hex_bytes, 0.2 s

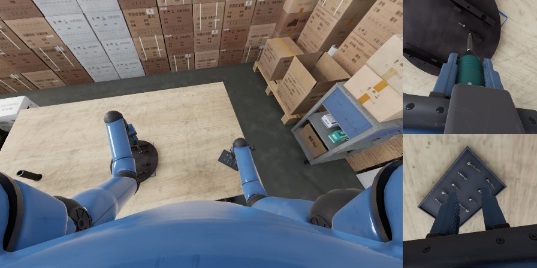R 221 933 351, 9 100 3, 39 -1 -92, 34. L -401 798 413, 0 100 0, 85 0 52, 36. Base. Camera 993, 0 87 50, 100 0 0

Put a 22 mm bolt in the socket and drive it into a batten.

8AE87982783B75140EA42800800800800800800B76800800800
